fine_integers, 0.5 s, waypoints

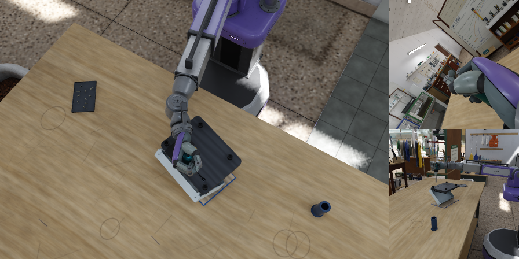R 791 343 376, 15 99 4, 99 -15 0, 0, tips 38 65 101, 19 32 74, 5 29 74, -8 25 71, -22 30 73. Base. Camera 1023 477 1300, -33 -22 -92, -53 85 -2
79134,34295,37569,-12914,-11108,-13404,0,3800,6514,10134,1900,3156,7352,547,2886,7390,-821,2512,7108,-2225,2974,7266,0,0,0

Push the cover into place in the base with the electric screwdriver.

78595,24655,36250,-13953,-10203,-13949,0,3430,6564,10163,1900,3060,6949,642,2984,6490,-741,2804,4614,-1778,2821,4803,14,0,1
